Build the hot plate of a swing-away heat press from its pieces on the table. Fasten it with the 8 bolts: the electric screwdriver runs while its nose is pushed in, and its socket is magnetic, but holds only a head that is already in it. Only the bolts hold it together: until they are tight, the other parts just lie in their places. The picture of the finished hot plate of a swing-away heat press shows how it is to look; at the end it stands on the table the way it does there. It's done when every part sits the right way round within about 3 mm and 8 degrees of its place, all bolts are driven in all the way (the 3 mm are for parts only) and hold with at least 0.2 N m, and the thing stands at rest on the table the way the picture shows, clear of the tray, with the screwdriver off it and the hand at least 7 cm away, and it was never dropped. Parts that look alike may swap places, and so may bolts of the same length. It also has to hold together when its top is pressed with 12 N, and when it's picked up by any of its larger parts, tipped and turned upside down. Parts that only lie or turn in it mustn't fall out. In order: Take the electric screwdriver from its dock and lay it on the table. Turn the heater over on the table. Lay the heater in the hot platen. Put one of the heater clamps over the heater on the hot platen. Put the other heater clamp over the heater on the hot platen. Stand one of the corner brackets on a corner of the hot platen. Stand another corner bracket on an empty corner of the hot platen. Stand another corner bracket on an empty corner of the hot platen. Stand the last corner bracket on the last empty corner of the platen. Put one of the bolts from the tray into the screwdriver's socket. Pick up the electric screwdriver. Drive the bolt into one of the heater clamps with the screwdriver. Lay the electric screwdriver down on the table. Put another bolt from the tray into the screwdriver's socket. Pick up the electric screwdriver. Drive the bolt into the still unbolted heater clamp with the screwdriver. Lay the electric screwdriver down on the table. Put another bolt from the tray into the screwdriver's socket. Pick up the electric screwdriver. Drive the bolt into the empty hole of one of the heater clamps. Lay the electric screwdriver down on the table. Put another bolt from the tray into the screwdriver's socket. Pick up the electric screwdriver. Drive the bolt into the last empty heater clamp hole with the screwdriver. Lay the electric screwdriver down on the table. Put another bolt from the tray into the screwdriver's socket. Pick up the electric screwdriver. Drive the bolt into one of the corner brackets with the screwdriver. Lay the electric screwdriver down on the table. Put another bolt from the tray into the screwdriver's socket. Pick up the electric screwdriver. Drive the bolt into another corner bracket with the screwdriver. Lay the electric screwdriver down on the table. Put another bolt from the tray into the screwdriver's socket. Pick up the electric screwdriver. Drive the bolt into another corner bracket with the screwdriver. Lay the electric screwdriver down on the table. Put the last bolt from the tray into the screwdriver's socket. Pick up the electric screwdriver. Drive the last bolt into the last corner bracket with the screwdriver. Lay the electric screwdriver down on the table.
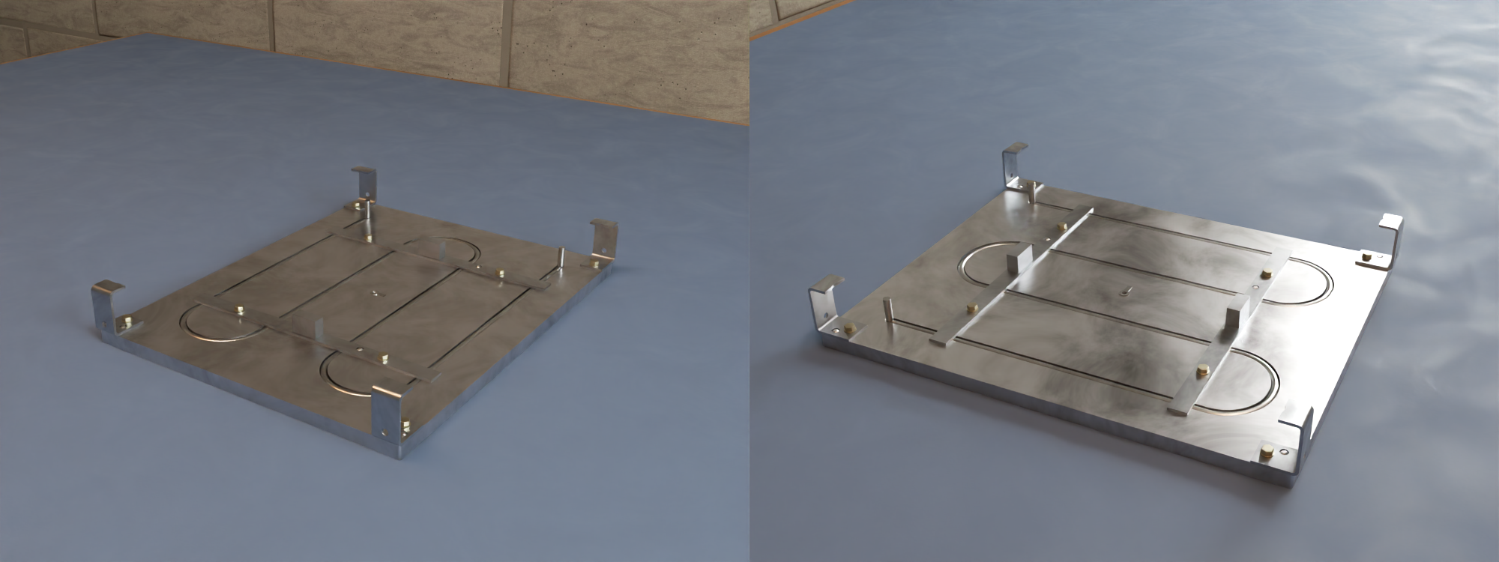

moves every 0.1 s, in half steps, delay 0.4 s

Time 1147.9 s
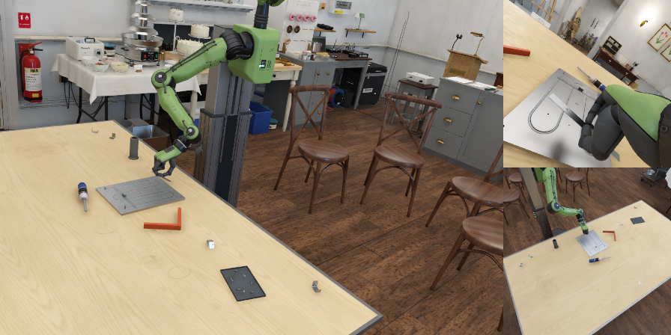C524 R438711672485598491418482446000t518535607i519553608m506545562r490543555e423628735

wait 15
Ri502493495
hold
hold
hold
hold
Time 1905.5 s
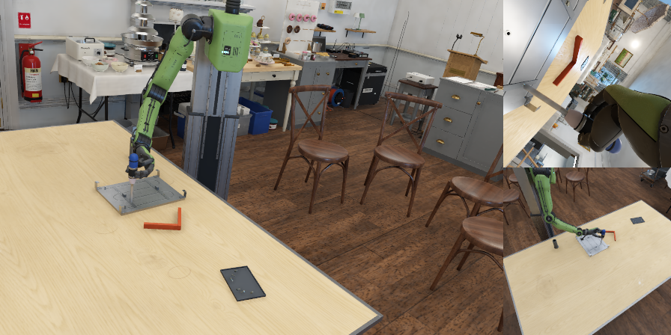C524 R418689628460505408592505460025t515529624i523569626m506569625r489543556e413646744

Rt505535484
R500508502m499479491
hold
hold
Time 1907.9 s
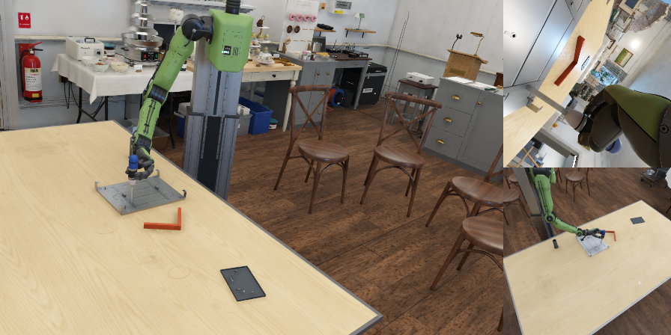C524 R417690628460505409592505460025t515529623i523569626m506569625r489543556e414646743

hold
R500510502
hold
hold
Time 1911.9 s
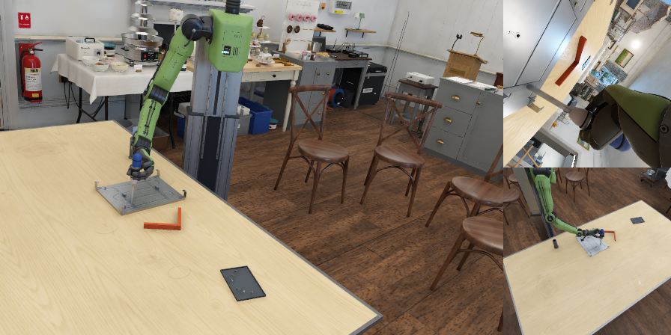C524 R417691628460503409591506460010t515535622i523561624m505558623r489543555e415647743

hold
hold
hold
hold
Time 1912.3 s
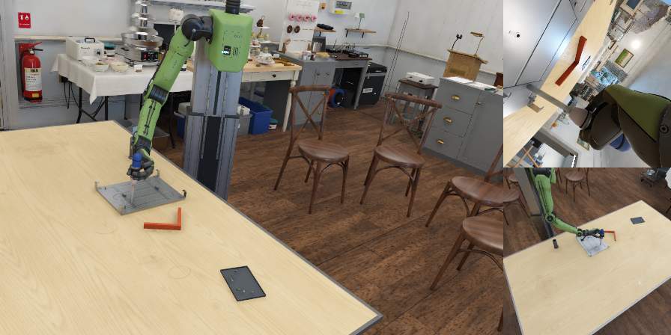C524 R417691628460504409591506460010t515535622i523561624m505558623r489543555e415646743

hold
hold
hold
Rt507532484m500489493
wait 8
R503508505
hold
hold
R501510504t506532484
R501510504
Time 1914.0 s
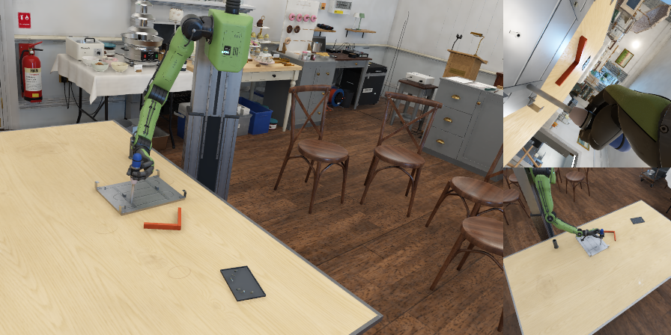C524 R417691628460503409591506460010t515535622i523561624m505558623r489543555e415646743

hold
Rt506532484
Rm500488494
hold
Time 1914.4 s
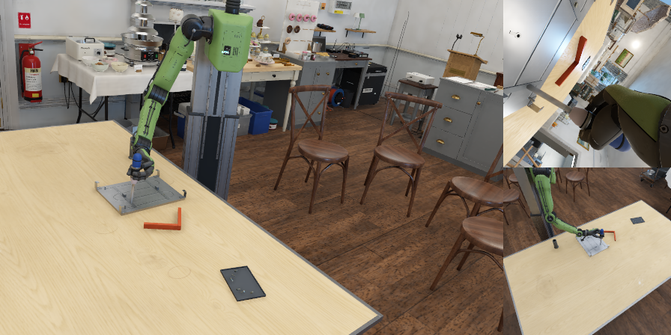C524 R418691628460503409591506460010t515535623i523561624m505558623r489543554e415647743

hold
hold
hold
hold
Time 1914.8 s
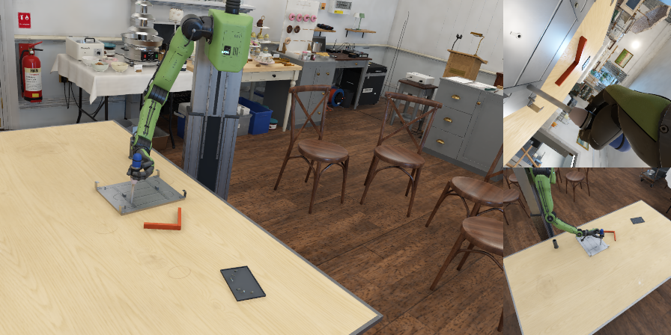C524 R417691628460503408592505460010t515535623i523561624m505558623r489543554e415647743

hold
hold
Rm500489493
hold
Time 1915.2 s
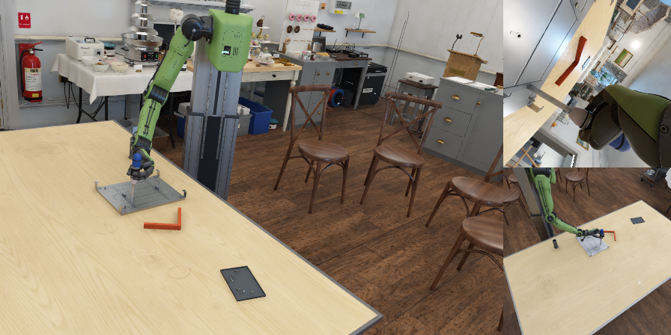C524 R418691628460503408592505460010t515535623i523561624m505558623r489543554e415647743

hold
hold
hold
hold
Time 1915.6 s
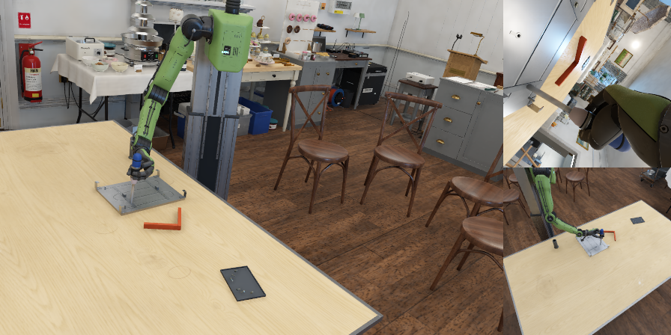C524 R417691628460503408592505460009t515535623i523561624m505558623r489543555e415647743

hold
hold
hold
hold
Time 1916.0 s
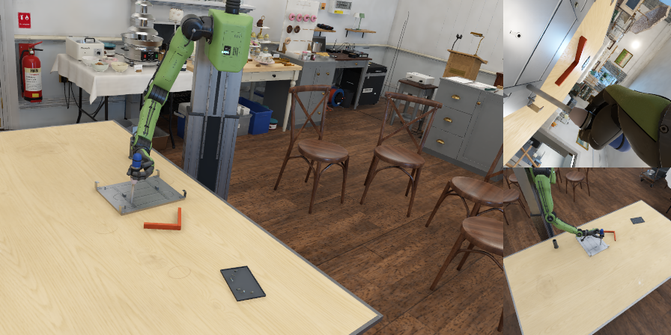C524 R417691628460503408592506460009t515535623i523561624m505558623r489543554e415647743

hold
Rt505532484
hold
hold
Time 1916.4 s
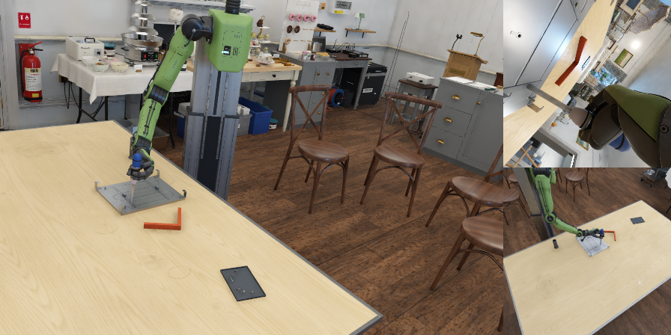C524 R417691628460503408592506460009t516535623i523561624m505558623r489543554e415647743

Rt505531484
hold
hold
hold
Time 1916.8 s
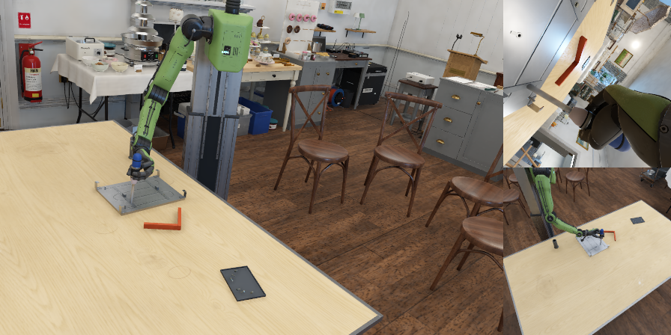C524 R417691628460503408592505460010t516535623i523561624m505558623r489543554e415647743

Rt505532484
Rm500488493
hold
Rt505531485
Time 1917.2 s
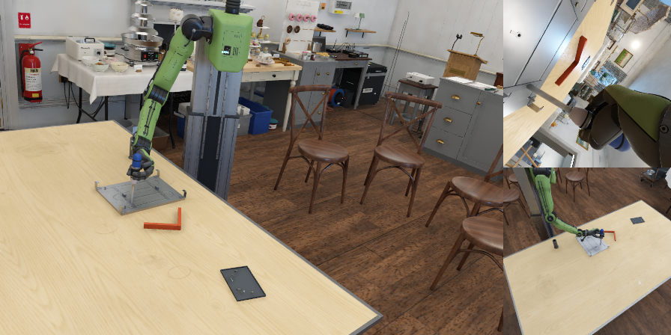C524 R417691628460503408592505460009t516535623i523561624m505558623r489543554e415647743

Rt505531484
hold
hold
hold
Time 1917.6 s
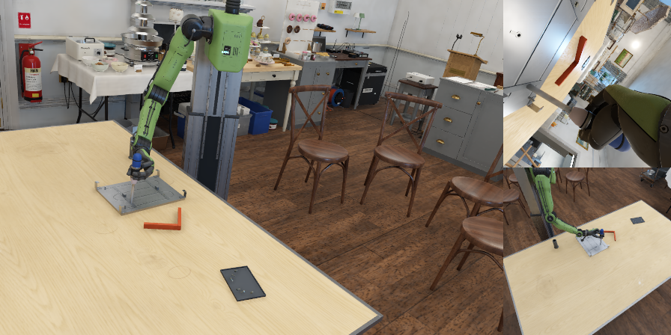C524 R417691628460503408592506460009t516535623i523561624m506558623r489543554e415647743

hold
hold
hold
hold
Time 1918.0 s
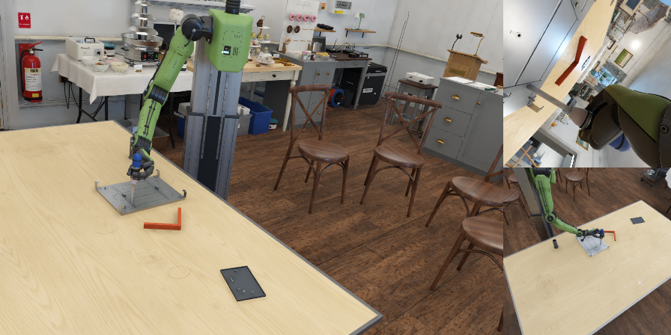C524 R417691628460503408592506460009t516535622i523561624m506558623r489543554e415647743

hold
hold
hold
hold
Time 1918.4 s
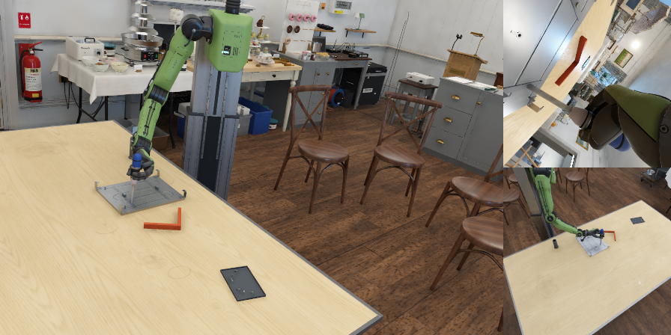C524 R417691628460502408592505460009t516535622i523561624m506558623r489543554e415647743

hold
hold
hold
hold
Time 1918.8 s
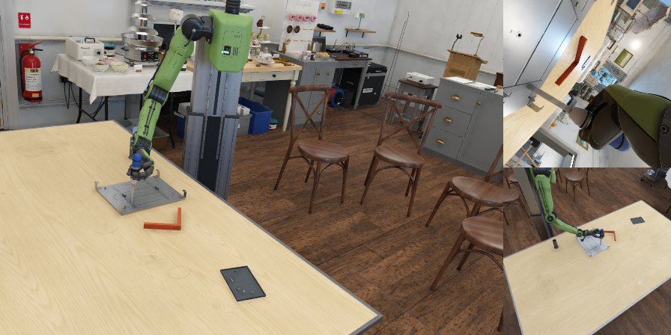C524 R417691628460502408592505460010t516535623i523561624m506558623r489543554e415647743

hold
Rt504531485
hold
hold
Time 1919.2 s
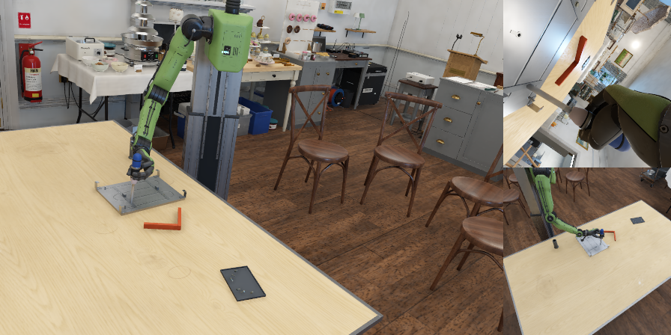C524 R417691628460503408592505460009t516535622i523561624m506558623r489543554e415647743

hold
Rt505532484i498487495
hold
hold
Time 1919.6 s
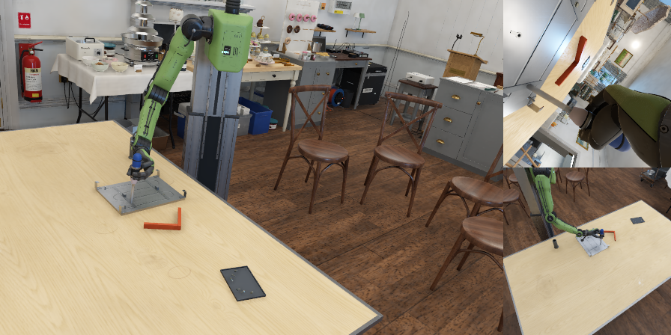C524 R417691628460503408592506460009t516535623i523561624m506558623r489543554e415647743

hold
hold
Rt505531484
hold
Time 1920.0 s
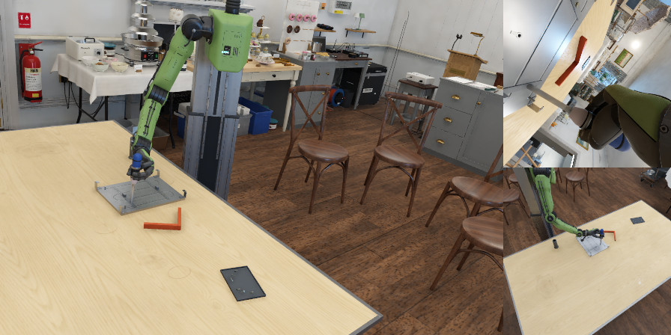C524 R417691628460503408592505460010t516535623i523561624m506558623r489543554e415647743

hold
hold
hold
hold
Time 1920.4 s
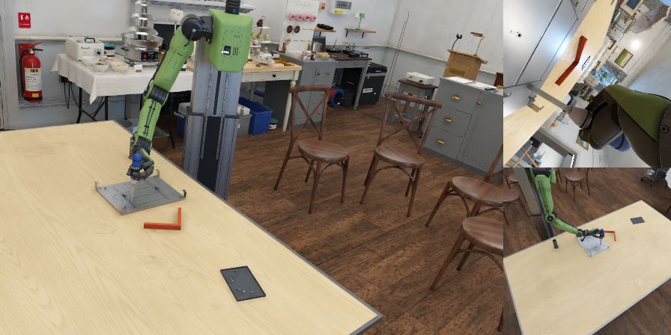C524 R417691628460503408592505460010t516535623i523561624m506558623r489543554e415647743

R502508502t504529487i498488496m499489493
R498502498t504527487i498489496
R495498491t504526488m499490493
R492498486504504499500t503525489i499490496m499490494
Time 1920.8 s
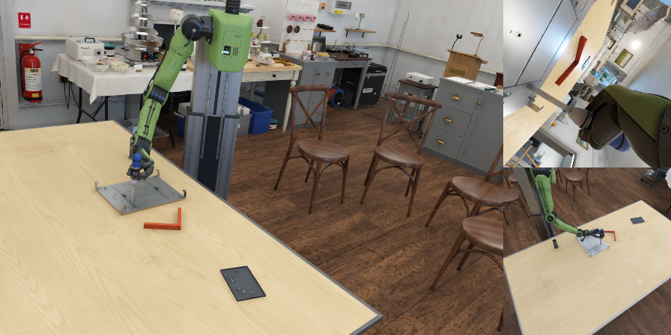C524 R417691628460503408592506460009t516535622i523561624m506558623r489543555e415647743

R493498483t503524490i499490497
R493496483t502523490
R494492485500502498500t502521491
R498490489
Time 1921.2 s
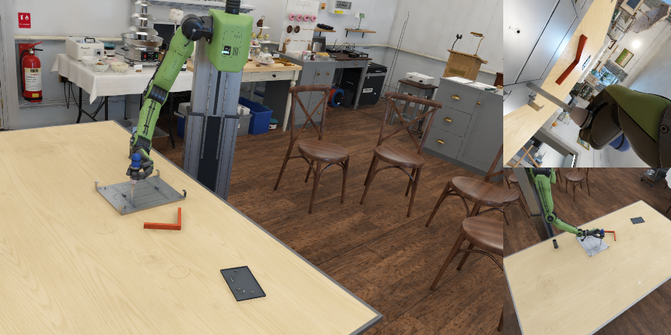C524 R417690627459503409591506460009t516536622i523561624m506558623r489543555e415646742

R499486492i498491497
R501482496t501522491i498489497m499488494
R502484502
R501482506500498500500t500521492
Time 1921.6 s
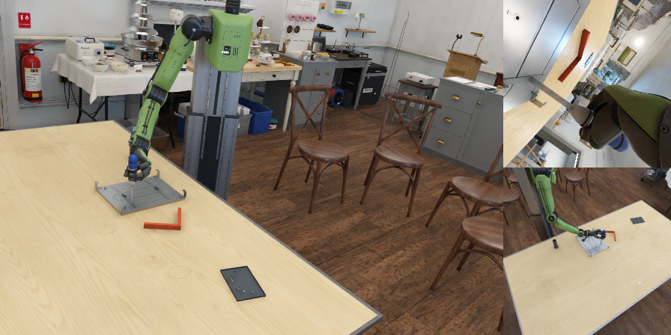C524 R415690624457505410590506458007t517538622i523561624m506558623r489543556e415646740

R504482513500496500500i499487496
R507484517500496500500
R511488520500496498500i499488496
R511492520500496498500
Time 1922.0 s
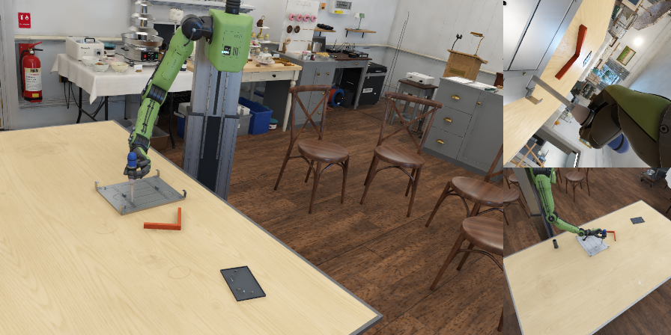C524 R415688623458505409591506458007t517538622i522562625m505558623r489543555e414645740

R507496515
hold
Rt500521491
hold
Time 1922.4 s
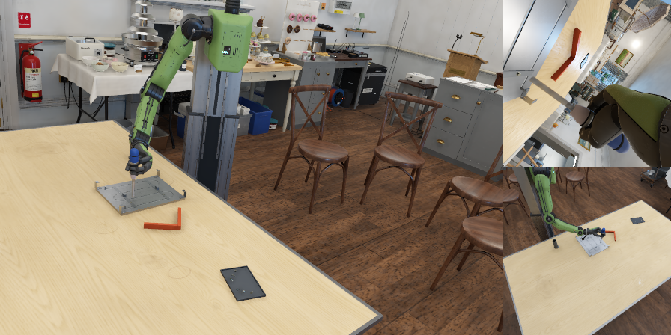C524 R416685626460505408592505461007t516538622i523561625m505558623r489543555e411645744

hold
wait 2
Rt499521491
hold
hold
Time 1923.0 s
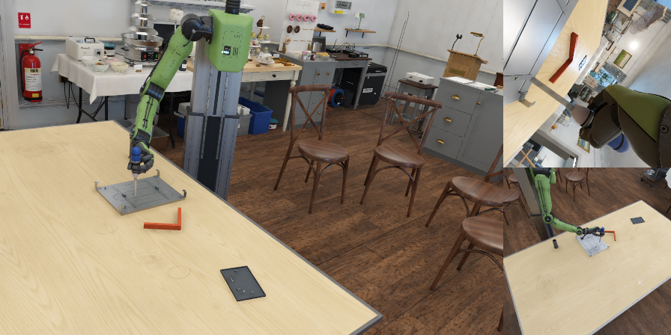C524 R417684628462505408592505462007t516538622i523561624m505558623r489543555e410645746

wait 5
Rt499521491
hold
Ri499489497
Rm500488493
hold
hold
hold
hold
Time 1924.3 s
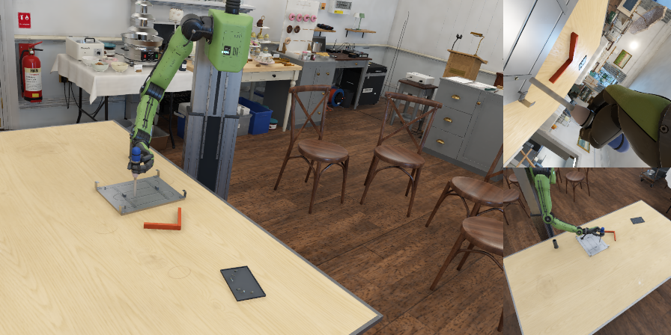C524 R417684628461505408592505462007t516538622i523561625m505558623r489543556e410645746

Rt498521491
hold
hold
hold
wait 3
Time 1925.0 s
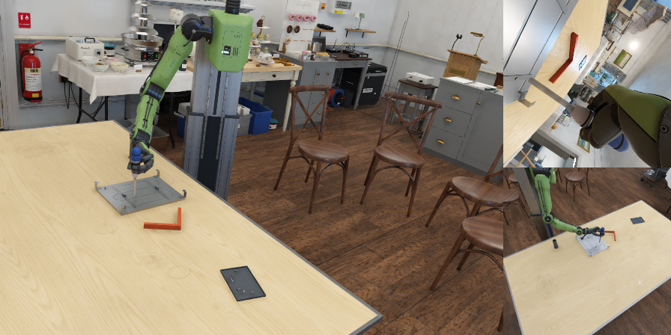C524 R417684628461505408592505462007t515538622i523561625m505558623r489543556e410645746

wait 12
Ri498489496
hold
hold
hold
hold
hold
R502484500500498500500
R504466499
R480460511507496497500
R444470531517496493500t498520492
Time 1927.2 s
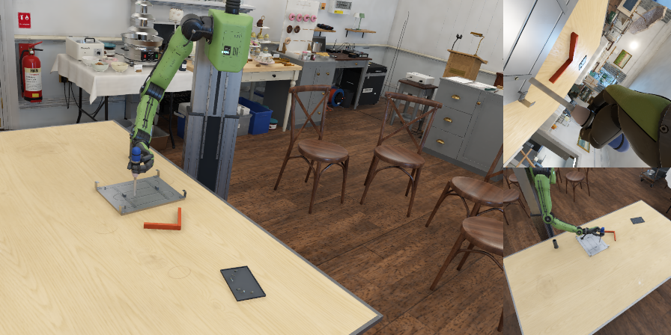C524 R417684628461505408592505462007t515538622i522560624m505558623r489543556e410645746

R419484545526496488500
R414498550531498487500
R421508549531502487500t499521491
R429510547533506487500i500491497
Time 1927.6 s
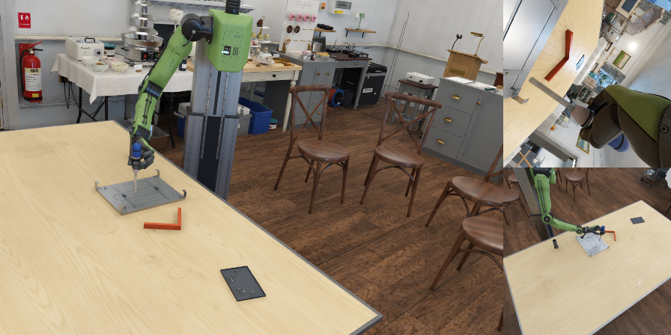C524 R416679628463507407593505463007t515538622i522560624m505558623r489543556e406643748

R438512544533510487500m500487493
R440514544533512487500
R444516545531514487500
R448516544529516485500m500488493
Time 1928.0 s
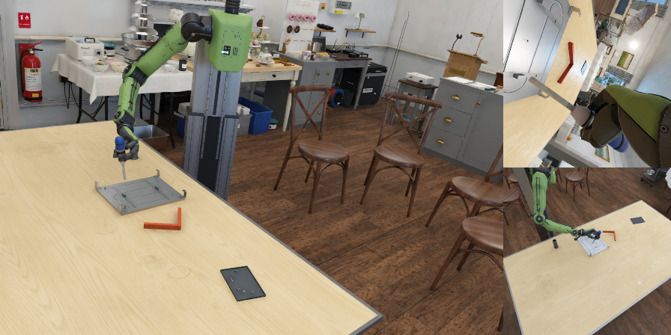C524 R399679638466529411594504465006t514538622i522560624m505558623r489543556e387628753

R452518541527520484500
R455516539527522484500
R457516539525524484500
R459516540523524486500m498489494
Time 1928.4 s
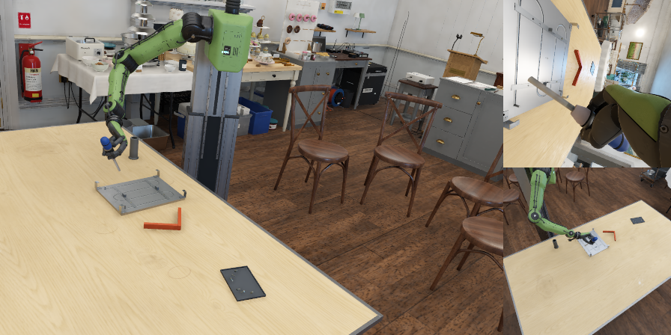C524 R387683648463552423591504459006t514538622i523559624m506558623r489543556e376615754

R463516538521526485500
R465516537519526483500
R467516537517528483500m500487493
R468516535515528484500t500521492
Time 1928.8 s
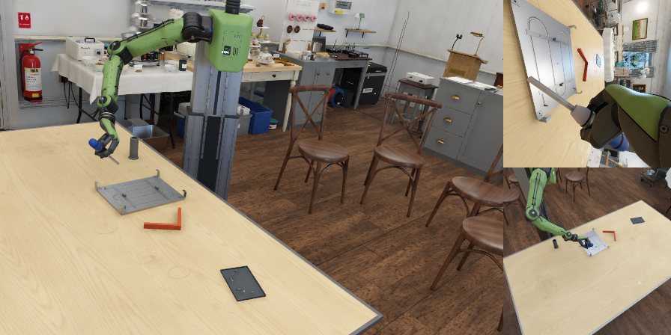C524 R377688657460570440584502446006t514538622i523559624m507558623r489543556e370606753

R470516535513530484500
R472516536513530484500m499488493
R474514534511530484500t500521491
R476514532511532484500
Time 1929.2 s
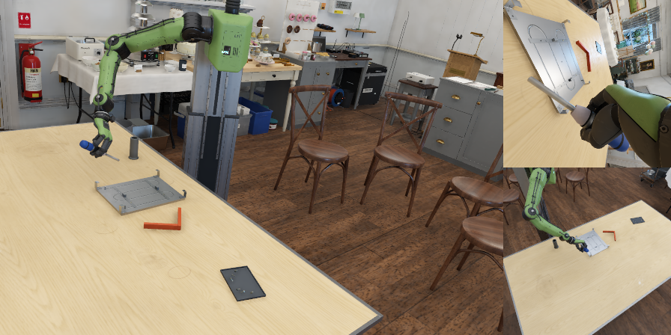C524 R369692666460582458573501432006t514538622i523559624m506558623r489543556e368601753

R476514532509532485500m498489494
R477514530509532485500
R478514533507532485500t501520492
R478514533507532485500m498488493
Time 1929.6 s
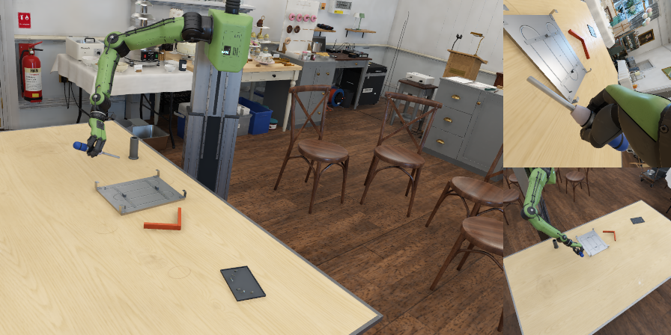C524 R363696674463589475557500418006t514538622i523559624m508558623r489543556e367599754

R480516533505532485500
R480516535505534485500t501521491
R480516535504534487500m500487492
R482516533502534486500
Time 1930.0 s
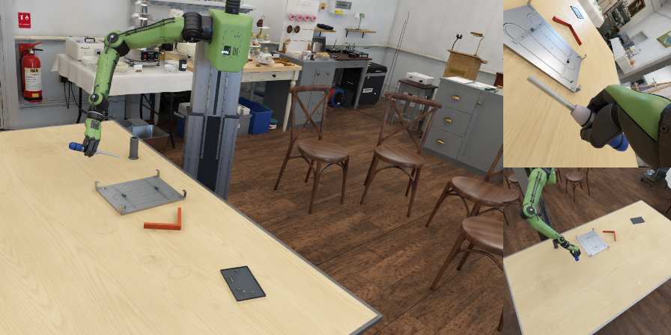C524 R358700681469595488536500407006t514538622i523559624m507558623r489543556e367598755

R482518533502534486500
R482518533502534488500m498488493
R484518534500534488500
R484518534500534488500
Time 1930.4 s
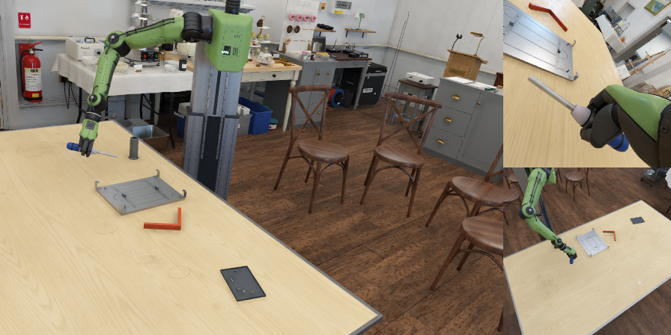C524 R354704689479598498513501401006t514538622i523559624m506558623r489543556e367599758

R486518534500534488500m499487493
R486518536500534488500
R488518536500534490500m500487492
R490518537500532490500
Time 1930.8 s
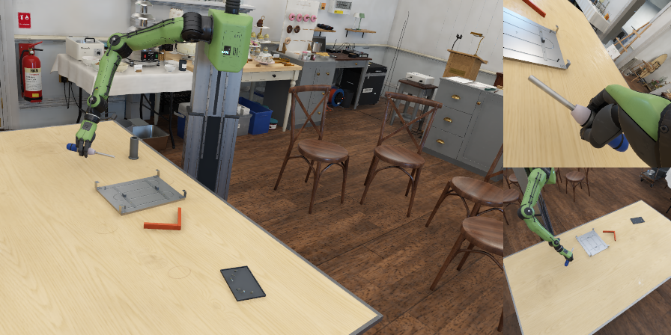C524 R351708697488599503488502401006t515538622i523559624m506558623r489543556e369601761

R492512525499522494500
R496506513m498488493
Rt502520491i498492498
hold
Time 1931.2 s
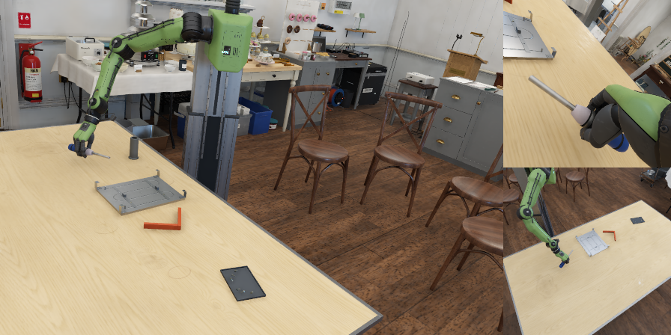C524 R349712704499600505464504407006t515538622i523559624m506558623r489543556e370604765

Rm500487492
Rt501520492i499490497
Rt501519492
Rm498488493
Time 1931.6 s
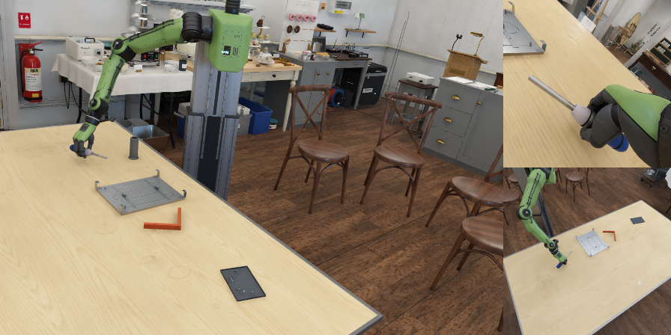C524 R348714708502600505455505411006t515538622i523560624m506558623r489543556e371605766

hold
hold
hold
hold
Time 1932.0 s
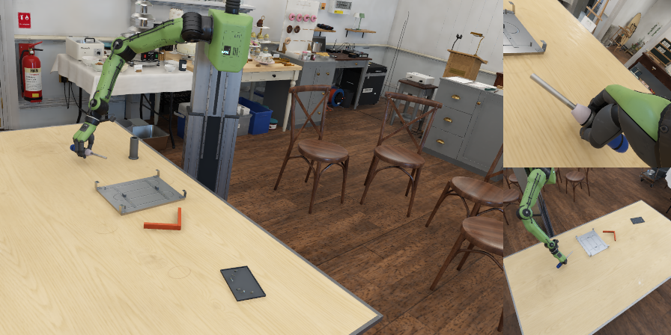C524 R348714708502600505455505411005t515538622i523560624m508557622r489543556e371605766

hold
hold
hold
hold
hold
hold
hold
hold
hold
hold
hold
hold
hold
Rm498487492
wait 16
Rt501519493
hold
hold
Rt501521492i499490497m499486492
hold
hold
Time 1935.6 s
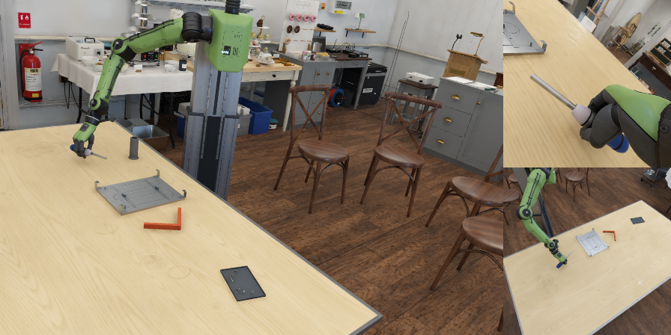C524 R348714708502600505456505411006t515538622i523560624m506557622r489543556e371605766

R500502500500500502500t501521491
R502512502501500508500
R502522502502500513500
R504526499500500510500
